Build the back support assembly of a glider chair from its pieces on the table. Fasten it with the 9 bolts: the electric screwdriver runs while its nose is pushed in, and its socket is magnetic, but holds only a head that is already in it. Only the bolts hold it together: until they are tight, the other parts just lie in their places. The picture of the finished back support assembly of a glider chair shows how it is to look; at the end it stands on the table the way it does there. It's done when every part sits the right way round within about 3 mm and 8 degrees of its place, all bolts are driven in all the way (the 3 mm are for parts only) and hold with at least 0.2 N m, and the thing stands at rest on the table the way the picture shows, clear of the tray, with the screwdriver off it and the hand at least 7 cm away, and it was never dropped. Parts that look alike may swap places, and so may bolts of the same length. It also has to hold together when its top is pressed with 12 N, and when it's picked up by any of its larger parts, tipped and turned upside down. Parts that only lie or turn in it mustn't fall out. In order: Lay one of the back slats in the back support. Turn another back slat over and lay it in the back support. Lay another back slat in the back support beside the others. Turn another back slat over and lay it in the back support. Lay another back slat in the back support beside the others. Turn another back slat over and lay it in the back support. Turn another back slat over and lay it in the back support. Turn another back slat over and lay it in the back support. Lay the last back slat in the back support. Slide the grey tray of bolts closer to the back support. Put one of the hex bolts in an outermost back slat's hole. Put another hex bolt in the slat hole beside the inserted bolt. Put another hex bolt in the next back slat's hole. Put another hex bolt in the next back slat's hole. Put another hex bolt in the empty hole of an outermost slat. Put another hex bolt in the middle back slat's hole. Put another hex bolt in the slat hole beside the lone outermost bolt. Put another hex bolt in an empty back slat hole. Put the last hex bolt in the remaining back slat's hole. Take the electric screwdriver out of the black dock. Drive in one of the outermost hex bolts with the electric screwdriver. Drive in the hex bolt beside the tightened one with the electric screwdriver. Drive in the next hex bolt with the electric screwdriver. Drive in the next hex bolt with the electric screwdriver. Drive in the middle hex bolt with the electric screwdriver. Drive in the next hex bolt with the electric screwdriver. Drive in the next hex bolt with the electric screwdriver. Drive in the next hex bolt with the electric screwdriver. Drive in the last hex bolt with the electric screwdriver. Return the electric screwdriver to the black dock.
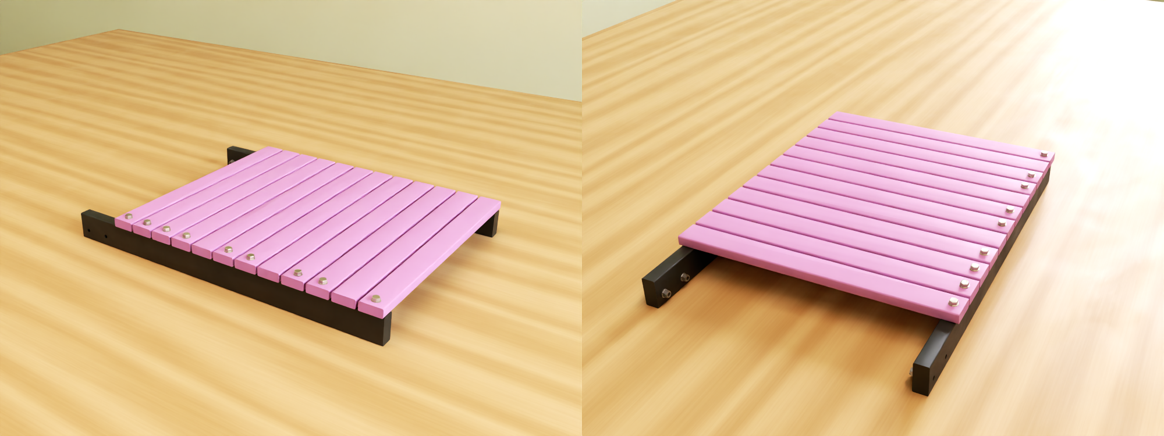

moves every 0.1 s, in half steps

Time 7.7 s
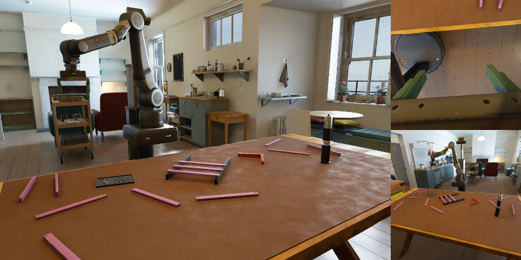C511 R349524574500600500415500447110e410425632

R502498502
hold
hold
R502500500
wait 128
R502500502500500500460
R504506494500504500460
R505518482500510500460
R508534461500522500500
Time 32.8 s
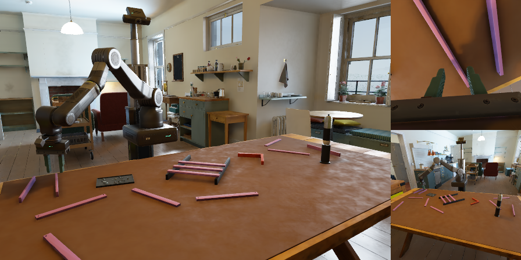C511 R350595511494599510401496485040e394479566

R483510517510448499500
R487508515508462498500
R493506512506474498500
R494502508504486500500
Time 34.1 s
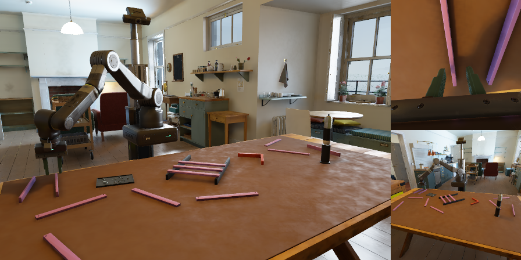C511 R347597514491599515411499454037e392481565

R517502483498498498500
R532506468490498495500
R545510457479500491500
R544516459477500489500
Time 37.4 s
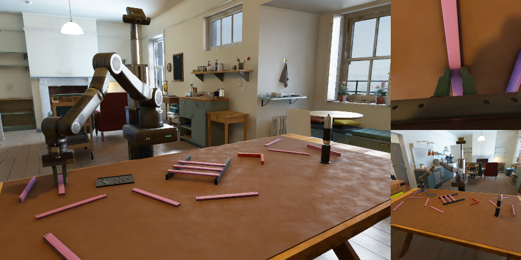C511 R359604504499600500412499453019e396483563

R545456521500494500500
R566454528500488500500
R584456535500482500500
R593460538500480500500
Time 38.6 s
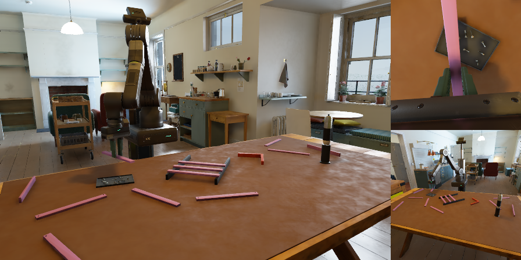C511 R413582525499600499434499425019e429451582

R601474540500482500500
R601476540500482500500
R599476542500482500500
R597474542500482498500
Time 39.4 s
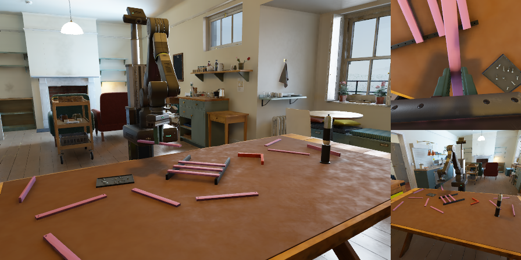C511 R456572542499600499456499410019e450440599

R595478540500482498500
R593478540500484500500
R591476539500486500500
R582476533500488498500
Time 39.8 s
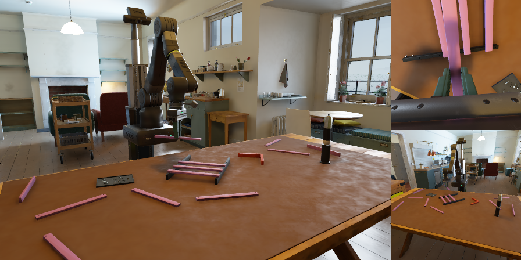C511 R476568550499600499468499405019e459438607

R568478528500492498500
R551484523500496498500
R533488516
R517492509
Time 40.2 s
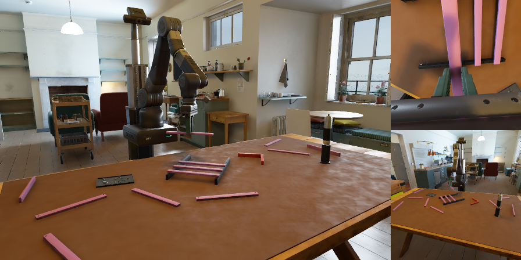C511 R488564555500600499471499404019e462437612

R506496504
hold
hold
hold
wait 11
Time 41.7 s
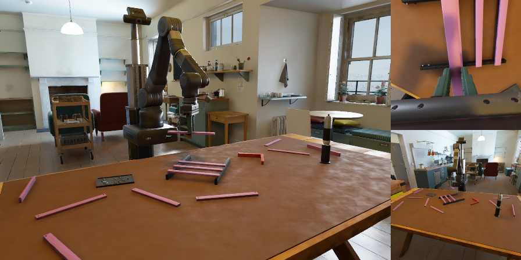C511 R489564555500600499471499404019e463437613

R498506502500500502500
R498516504502500504500
R498536504502500508500
R498554504503500510500
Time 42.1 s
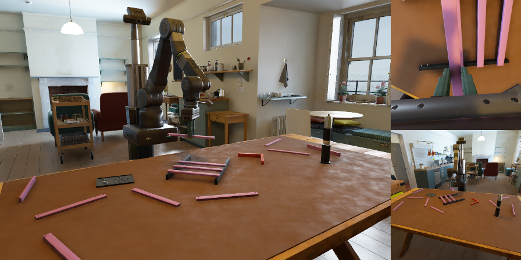C511 R489570555496600500471499404019e465439610

R498568504503498512500
R496572506505500514500
R494568508505500514500
R494556506503500510500
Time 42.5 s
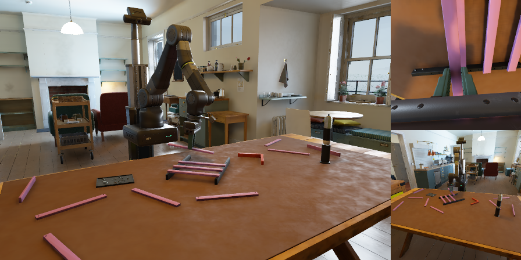C511 R488585557486599504472500404019e475449602

R496540504500500506500
R496526504500500504500
R498514502500500504500
hold
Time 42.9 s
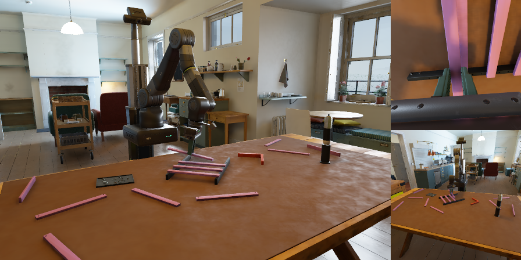C511 R488590557483598504472499404019e479453599

hold
R498498502
hold
hold
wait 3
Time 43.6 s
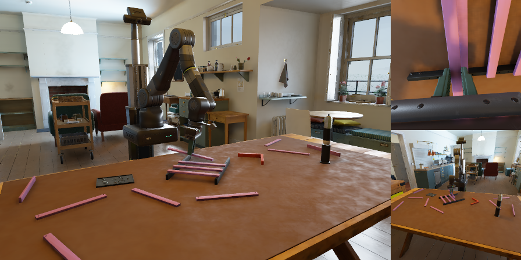C511 R488590557483598504472499404019e479454599

R506500500500500498500
R520504497
R538508492498500492500
R553514489495500482500
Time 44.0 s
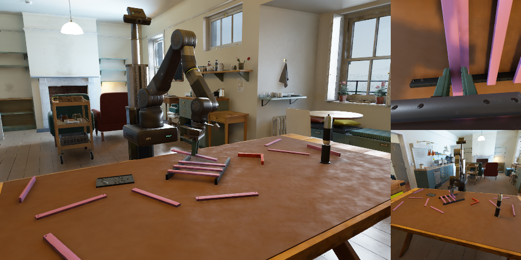C511 R494591556487599503472499404019e481455599

R557518488495500478500
R546520491495500480500
R528520494495500484500
R512518499
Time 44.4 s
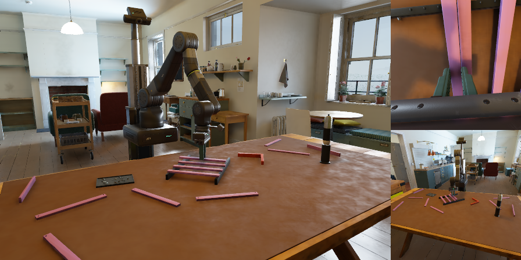C511 R502596554500600500472500404019e483458598

R502514502
R500512500
R498508500
hold
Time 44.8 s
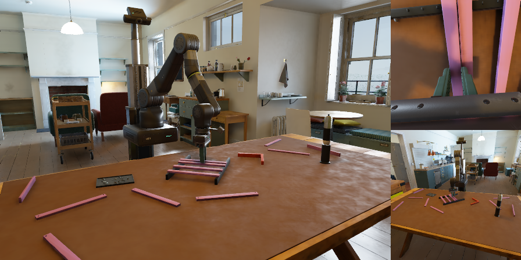C511 R503599554500600499472500404019e484460596

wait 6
R498500500500500500515
R498500500500500500507
hold
hold
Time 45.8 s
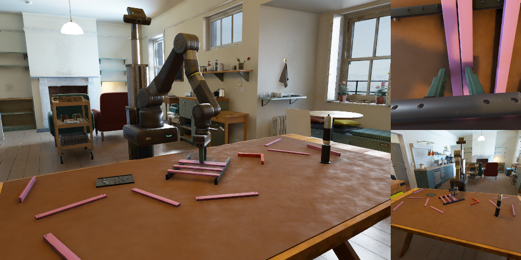C511 R502599554500600500472500404034e484460596

hold
hold
hold
R500490502
R500476504500500500510
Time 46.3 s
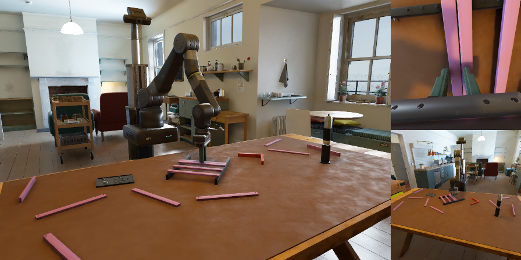C511 R503598554500600500472500404026e484459597

R494458504
R488440505
R478426507
R467416510
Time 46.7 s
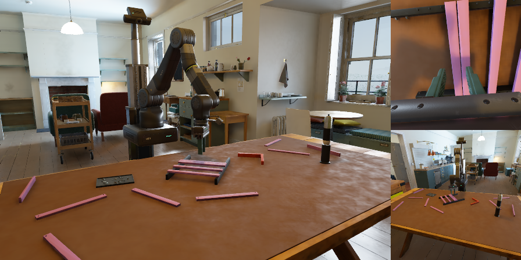C511 R501588554500600499472499404036e478451602

R457416513
R455424513
R461436512
R467448512
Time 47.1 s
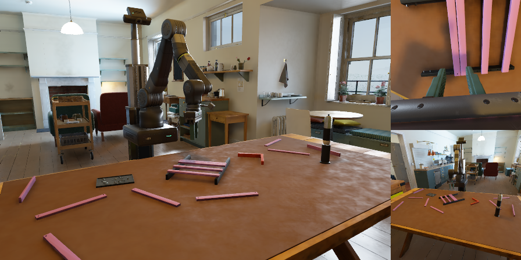C511 R492570557500600499472500404036e467440610

R476460507
R486472505
R492484502
R496494502
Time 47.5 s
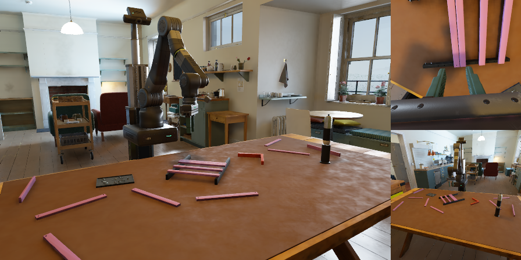C511 R488564558500600499472500404036e462436614

hold
hold
hold
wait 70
B508499500
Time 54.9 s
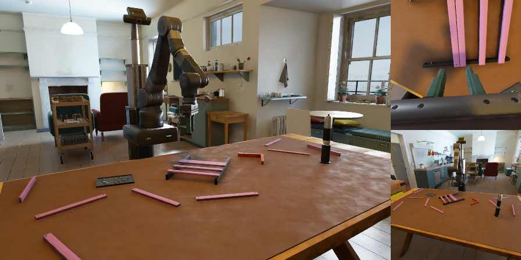C511 R488564558500600500472500404036e462436614

B522497499
B538495499
B548493499
B552492499
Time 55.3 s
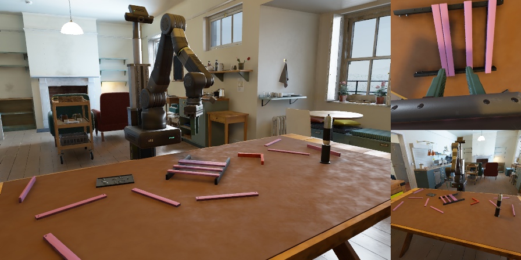C511 R495564542500600499471499404036e468436601

B548493498
B539495499
B524497500
hold
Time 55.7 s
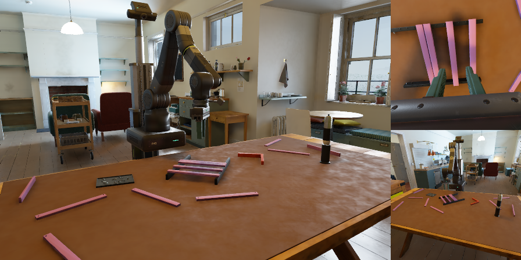C511 R500564528500600500471500404036e474436586

hold
hold
hold
hold
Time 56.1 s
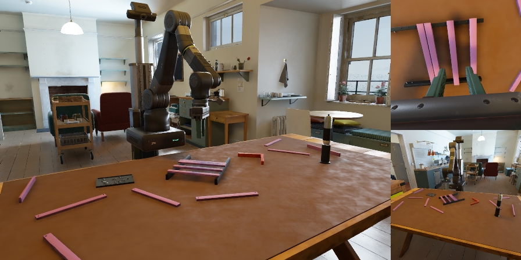C511 R500564529500600500471500404036e474436586

hold
hold
hold
hold
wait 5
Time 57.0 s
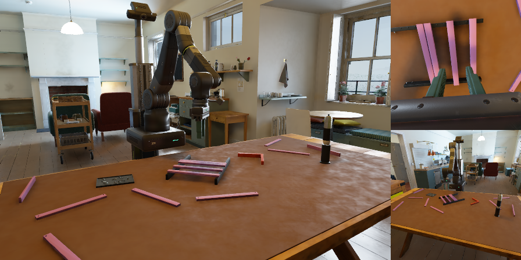C511 R500564529500600500471500404036e474436585

R500498498500500500503
R503500486
R508500469500502500500
R515502451
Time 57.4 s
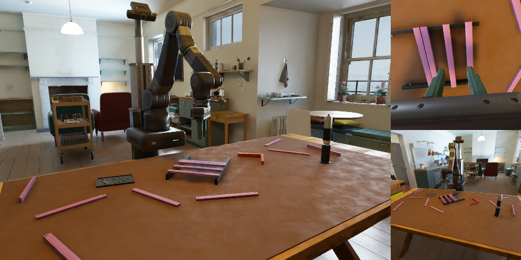C511 R501564524500600500470500405039e475437583

R518502435500502500495
R521502419500504498500
R523502410500506498500
R523502410
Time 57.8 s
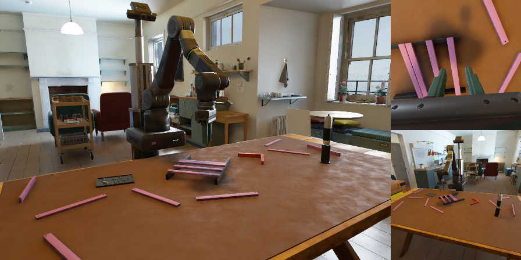C511 R506565507500600500467500405034e479445573

R521500419498504500500
R518500433
R513500449
R510500465500502500500
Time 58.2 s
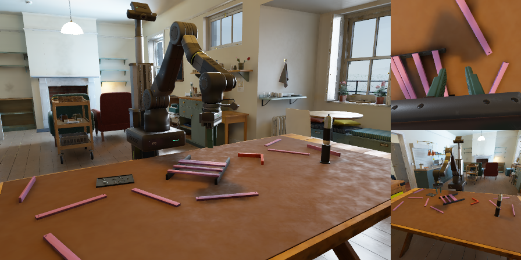C511 R510565494500600500466500406034e482453564

R507500480
hold
R500498500
hold
hold
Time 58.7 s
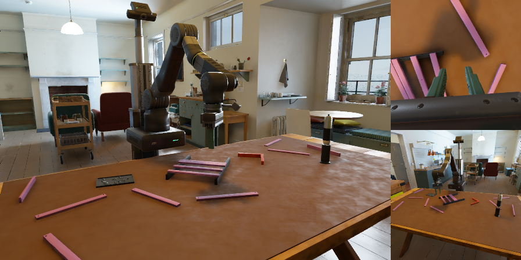C511 R511565491500600500465500406034e483455563

hold
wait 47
R496504498500498496500
R492514493501494490500
R485530481501488482500
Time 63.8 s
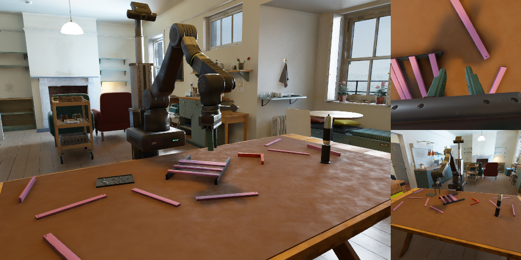C511 R510568490505600501468502405034e482455561

R478544467502480470500
R469554456502474460500
R467560448501472454500
R469566448499470450500
